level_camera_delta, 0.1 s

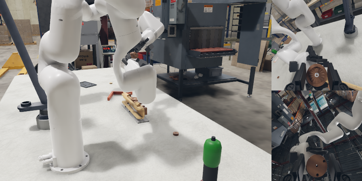R -15 173 1067, -20 -36 91, -79 -49 -37, 47. L -9 131 1104, -49 37 -79, -61 50 61, 42. Camera 1201, 0 29 96, 100 1 0

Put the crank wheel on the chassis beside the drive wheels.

R500500500500500500510 L500500500500500500495
